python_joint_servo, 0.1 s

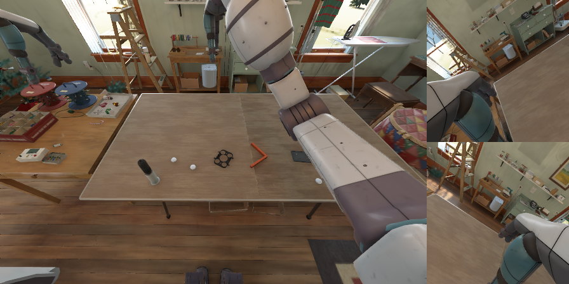R joints 87 10 -37 92 29 -113 40, 794 3 1296, 0 0 -100, 100 0 0, 119, tips 21 -13 152, 30 130 154, 6 130 155. L joints 64 69 -12 106 70 -95 19, 634 521 1298, 0 0 -100, -100 0 0, 110, tips 21 14 152, 27 -129 153, 6 -105 152. Torso joints 523. Base. Head 0 50. Camera 160 0 1493, 64 0 -77, 0 -100 0
right.servo_j([1.524, 0.177, -0.641, 1.602, 0.508, -1.965, 0.697])
right.gripper.move(0.119)
right.move_thumb(0.021, -0.013, 0.152)
right.move_index(0.030, 0.130, 0.154)
right.move_middle(0.006, 0.130, 0.155)
left.servo_j([1.123, 1.211, -0.212, 1.853, 1.228, -1.657, 0.337])
left.gripper.move(0.110)
left.move_thumb(0.021, 0.014, 0.152)
left.move_index(0.027, -0.129, 0.153)
left.move_middle(0.006, -0.105, 0.152)
torso.move(0.523)
base.move(0.000, 0.000, 0.000)
head.move(0.000, 0.874)

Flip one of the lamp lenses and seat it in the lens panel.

left.gripper.move(0.085)
left.move_thumb(0.021, 0.013, 0.152)
left.move_index(0.022, -0.130, 0.153)
left.move_middle(0.009, -0.054, 0.095)
head.move(0.002, 0.876)
